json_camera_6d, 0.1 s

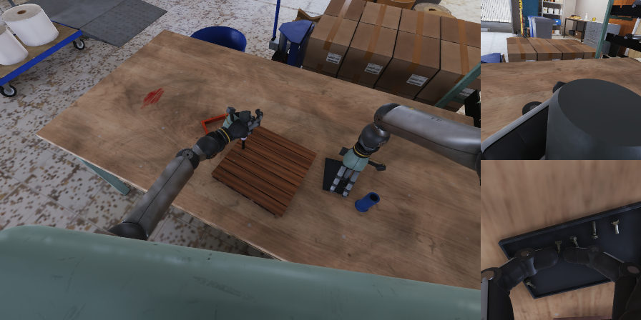R 409 53 852, -3 56 83, -46 73 -51, 5, tips 0 -12 129, 23 103 129, 0 10 131, -23 101 131. L 63 -178 780, 74 -59 32, 67 62 -40, 0, tips 0 1 138, 23 31 53, 0 17 78, -23 34 48. Base. Camera 767, 0 -52 -86
{"right": {"position": [0.409, 0.053, 0.852], "rotation": [0.889, 0.394, -0.233, -0.457, 0.731, -0.507], "gripper": 0.005, "thumb": [0.000, -0.012, 0.129], "index": [0.023, 0.103, 0.129], "middle": [0.000, 0.010, 0.131], "ring": [-0.023, 0.101, 0.131]}, "left": {"position": [0.063, -0.178, 0.780], "rotation": [-0.036, -0.517, -0.855, 0.671, 0.622, -0.404], "gripper": 0.000, "thumb": [0.000, 0.001, 0.138], "index": [0.023, 0.031, 0.053], "middle": [0.000, 0.017, 0.078], "ring": [-0.023, 0.034, 0.048]}, "base": [0.000, 0.000, 0.000]}

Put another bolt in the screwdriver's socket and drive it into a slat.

{"right": {"position": [0.409, 0.054, 0.856], "rotation": [0.888, 0.395, -0.234, -0.458, 0.731, -0.506], "gripper": 0.005, "thumb": [0.000, -0.012, 0.129], "index": [0.023, 0.103, 0.129], "middle": [0.000, 0.010, 0.131], "ring": [-0.023, 0.104, 0.128]}, "left": {"position": [0.064, -0.174, 0.784], "rotation": [-0.053, -0.511, -0.858, 0.671, 0.618, -0.409], "gripper": 0.000, "thumb": [0.000, -0.006, 0.136], "index": [0.022, -0.010, 0.021], "middle": [0.001, -0.011, 0.020], "ring": [-0.022, -0.012, 0.019]}, "base": [0.000, 0.000, 0.000]}
